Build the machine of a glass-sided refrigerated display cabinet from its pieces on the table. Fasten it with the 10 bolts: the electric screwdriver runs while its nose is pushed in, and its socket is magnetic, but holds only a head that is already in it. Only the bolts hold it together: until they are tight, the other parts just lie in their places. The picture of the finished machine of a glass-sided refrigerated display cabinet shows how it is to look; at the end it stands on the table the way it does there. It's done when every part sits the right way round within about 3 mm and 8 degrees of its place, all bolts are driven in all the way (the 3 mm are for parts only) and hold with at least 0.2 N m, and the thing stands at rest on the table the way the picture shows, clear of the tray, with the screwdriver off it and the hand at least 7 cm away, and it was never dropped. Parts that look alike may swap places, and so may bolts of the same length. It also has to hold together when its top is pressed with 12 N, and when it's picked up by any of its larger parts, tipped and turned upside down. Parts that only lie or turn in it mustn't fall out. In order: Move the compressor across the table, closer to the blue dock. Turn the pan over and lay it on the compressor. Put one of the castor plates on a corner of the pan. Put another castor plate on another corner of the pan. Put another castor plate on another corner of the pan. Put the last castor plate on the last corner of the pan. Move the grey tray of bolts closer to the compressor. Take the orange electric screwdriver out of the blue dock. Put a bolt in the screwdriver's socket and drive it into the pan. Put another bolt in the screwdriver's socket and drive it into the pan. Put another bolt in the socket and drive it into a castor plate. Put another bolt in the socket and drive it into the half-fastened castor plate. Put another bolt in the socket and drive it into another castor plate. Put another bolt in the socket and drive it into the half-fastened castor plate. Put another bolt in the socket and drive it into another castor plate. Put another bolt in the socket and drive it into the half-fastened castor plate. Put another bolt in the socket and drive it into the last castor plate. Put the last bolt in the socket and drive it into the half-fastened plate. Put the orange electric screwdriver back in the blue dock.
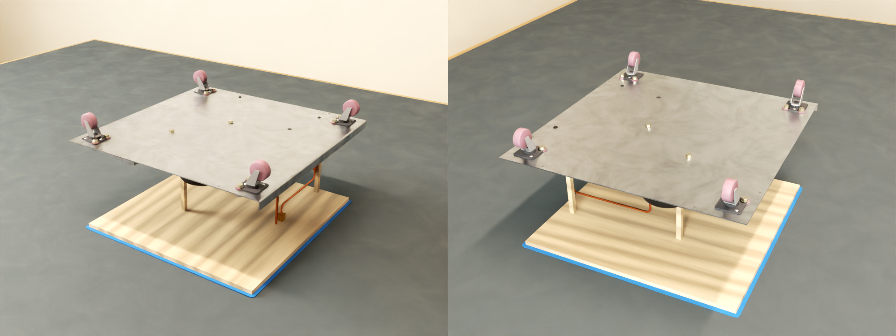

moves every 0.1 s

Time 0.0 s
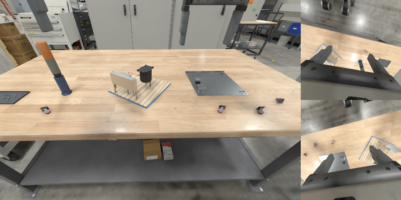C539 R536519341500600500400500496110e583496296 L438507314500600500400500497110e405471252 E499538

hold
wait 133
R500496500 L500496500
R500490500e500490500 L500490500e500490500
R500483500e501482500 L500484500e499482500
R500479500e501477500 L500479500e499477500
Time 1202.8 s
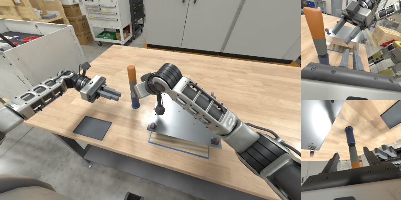C546 R489584350463573557416500446075e564570279 L468583341594525477476501403013e393565286 E516546

hold
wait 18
R497499500
R492497502
R485494505
R477491507
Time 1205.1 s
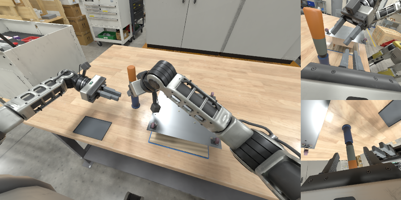C546 R484582351463573557416499446075e561568281 L468583341594525477476501403013e393565286 E516546

R472489509
R471488509
R474488508
R480491506
R487494504
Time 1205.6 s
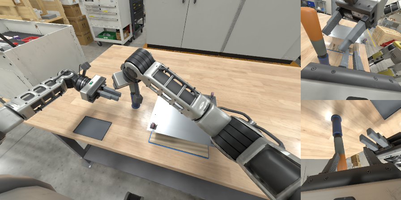C546 R472577355463574557416500446075e548561285 L468583341594525477476501403013e393565286 E516546

R493497502
hold
hold
hold
hold
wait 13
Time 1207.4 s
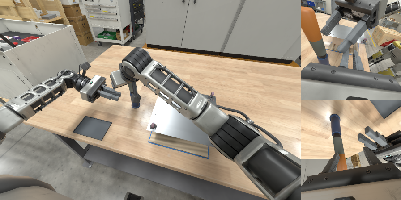C546 R471576355463574557416499446075e546560285 L468583341594525477476501403013e393565286 E516546

hold
hold
hold
hold
hold
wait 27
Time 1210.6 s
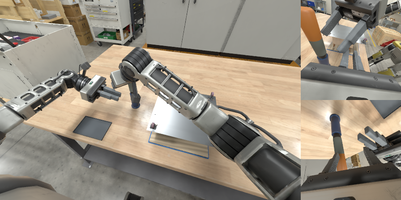C546 R470576355463574557416499446075e546561285 L468583341594525477476501403013e393565286 E516546

hold
hold
hold
hold
hold
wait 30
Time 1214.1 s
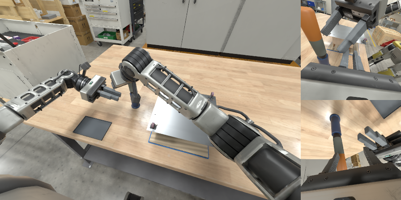C546 R470576355463574557416499446075e546561285 L468583341594525477476501403013e393565286 E516546

hold
hold
hold
hold
hold
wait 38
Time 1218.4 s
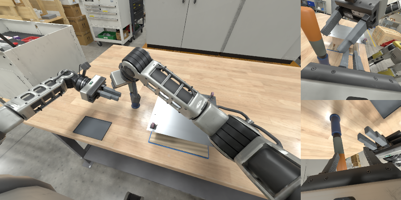C546 R470576355463574557416499446075e546561285 L468583341594525477476501403013e393565286 E516546

hold
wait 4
R503498500
R509497498501500500500
R517494497501501501500
R526493495501502500500
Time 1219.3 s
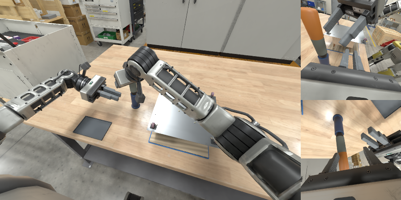C546 R476574354464573558415499447075e550562285 L468583341594525477476501403013e393565286 E516546

R535493492500503500500e529505497
R541492490500504500500
R546491489500505500500
R548490489499505500500
R549489489499504500500
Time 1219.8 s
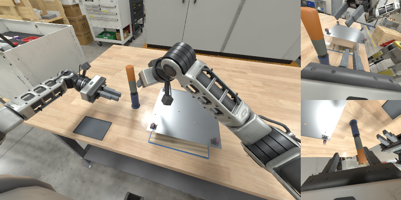C546 R499569349468573560411499454075e567565281 L468583341594525477476501403013e393565286 E516546

R548490489500504500500
R548489489500505500500
R548488488500505499500
R549489488499505499500
R549490488499505500500
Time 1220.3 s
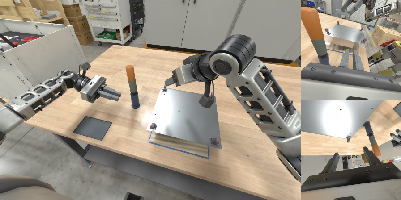C546 R523564343473573563408500461075e585566274 L468583341594525477476501403013e393565286 E516546

R549490488500505500500
R548491487500505500500
R548491488500504500500e531494478
R548491489499504500500
R548489489500505500500
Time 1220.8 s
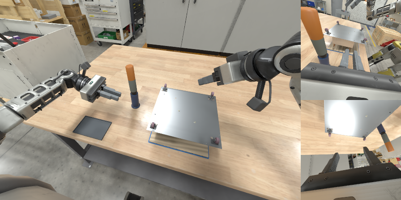C546 R548562331479573565405499470075e597569258 L463588336594525477476500403013e389569281 E516546

R547489489500505500500
R543490490500504499500
R536492492500504499500
R527494494500503500500
R520495496499502500500
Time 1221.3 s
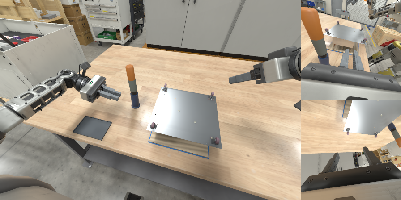C546 R567558326483573566403499477075e607565246 L463588336594525477476501403013e389569281 E516546

R512497497
R505499499
R501500500
hold
hold
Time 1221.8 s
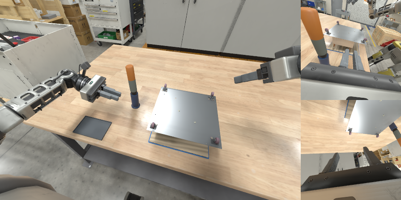C546 R570557326484573566403499477075e609564244 L463588336594525477476501403013e389569281 E516546

hold
hold
hold
hold
hold
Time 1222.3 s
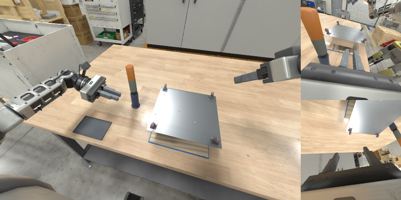C546 R570557326484573566403499477075e609564245 L463588336594525477476501403013e389569281 E516546

done
